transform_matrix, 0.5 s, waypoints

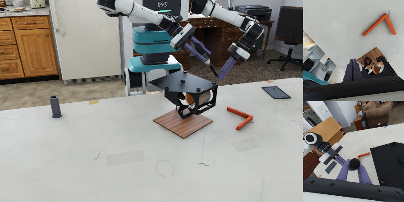R 426 139 268, 57 63 -53, 37 -77 -51, 30. L 428 229 156, -8 -52 -85, 99 -14 -1, 2. Base. Camera 1528 -378 659, -86 20 -47, 23 97 0
right matrix: 0.735 0.371 0.568 0.426 -0.094 -0.774 0.626 0.139 0.672 -0.514 -0.533 0.268; gripper: 0.030
left matrix: 0.112 0.991 -0.076 0.428 0.846 -0.135 -0.515 0.229 -0.521 -0.007 -0.854 0.156; gripper: 0.002
base: 0.000 0.000 0.000

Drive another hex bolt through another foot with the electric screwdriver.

right matrix: 0.709 0.437 0.553 0.425 -0.051 -0.751 0.658 0.140 0.703 -0.495 -0.510 0.269; gripper: 0.001
left matrix: 0.111 0.991 -0.076 0.428 0.845 -0.134 -0.517 0.229 -0.522 -0.007 -0.853 0.156; gripper: 0.000
